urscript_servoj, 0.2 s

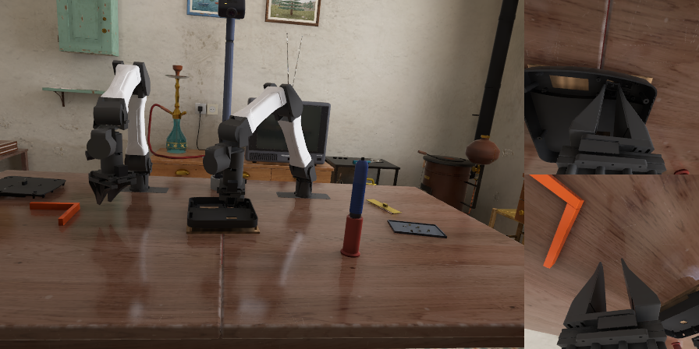R joints -1 8 113 59 89 -52, 327 -339 46, 0 1 -100, -78 63 1, 31. L joints 45 31 88 66 84 43, 270 23 27, -15 -1 -99, 2 100 -1, 21. Camera 1360 -9 386, -97 11 -23, 10 99 7
servoj([-0.0236, 0.1353, 1.9795, 1.0316, 1.5567, -0.9153]) # right
rq_move(149) # right
servoj([0.7814, 0.5462, 1.5386, 1.1586, 1.4613, 0.7573]) # left
rq_move(184) # left

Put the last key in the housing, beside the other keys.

servoj([0.7795, 0.5470, 1.5393, 1.1585, 1.4572, 0.7528]) # left
rq_move(187) # left
